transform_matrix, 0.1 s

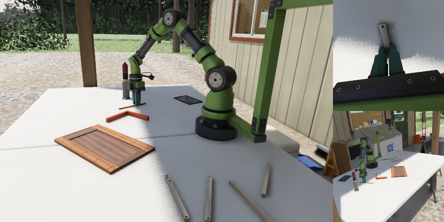R 275 -390 14, 0 1 -100, -43 90 1, 10. Camera 393 787 382, -22 -92 -33, -97 22 2
matrix: -0.901 -0.434 -0.005 0.275 -0.434 0.901 0.008 -0.390 0.001 0.009 -1.000 0.014; gripper: 0.010

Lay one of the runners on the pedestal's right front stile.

matrix: -0.901 -0.434 -0.005 0.275 -0.434 0.901 0.008 -0.390 0.001 0.009 -1.000 0.019; gripper: 0.000
